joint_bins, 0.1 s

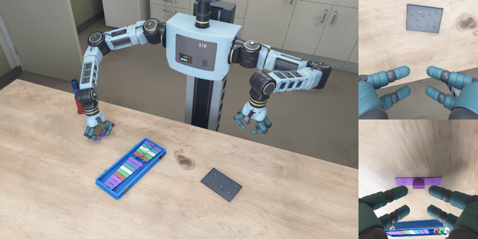R joints 58 66 -80 93 -89 57 44, 487 -297 11, 13 31 -94, -92 38 0, 29, tips 19 -22 109, 19 23 109, -19 22 109, -19 -22 109. L joints 79 87 -67 126 -83 101 -61, 363 340 231, 0 0 -100, -18 -98 0, 23, tips 19 20 109, 19 -20 109, -19 -20 109, -19 20 109. Torso joints 660. Base. Camera 1201 403 987, -68 -29 -67, -42 91 3

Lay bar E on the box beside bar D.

128 128 128 128 128 128 128 41 128 129 128 128 127 128 128 127 128 128 130 128 128 128 128 128 128 128 128 53 128 128 128 128 128 128 128 128 128 128 128 128 128 128 128 128
